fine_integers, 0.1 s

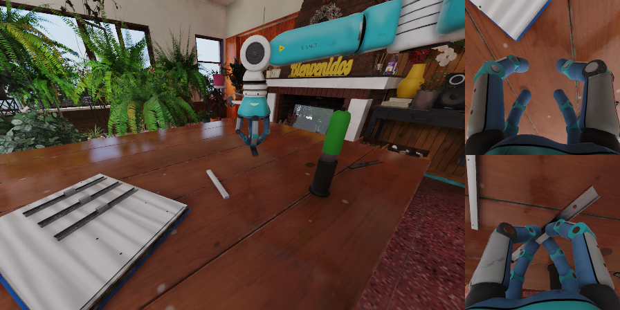R 502 -302 94, 0 -1 -100, -48 -88 1, 8, tips 0 -11 121, 14 0 121, 0 10 120, -14 0 121. L 500 300 118, 0 0 -100, -80 -60 0, 48, tips 0 30 123, 31 0 123, 0 -31 123, -31 0 123. Base. Head -29 25. Camera 158 -45 252, 79 -44 -42, -49 -87 0
50194,-30229,9427,30340,-7816,-3,808,0,-1133,12090,1394,0,12137,0,1014,12015,-1394,0,12112,50030,29977,11807,28078,-14081,21,4751,0,3018,12279,3057,0,12311,0,-3073,12263,-3054,0,12312,0,0,0,-5071,4368

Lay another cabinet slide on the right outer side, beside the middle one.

49065,-25198,9677,30165,-8762,13,743,0,-1125,12089,1049,0,11966,0,997,12006,-1019,0,11978,50026,29974,11887,28076,-14083,33,4756,0,3026,12277,3097,0,12271,0,-3083,12257,-3110,0,12246,2,2,-2,-5044,4368
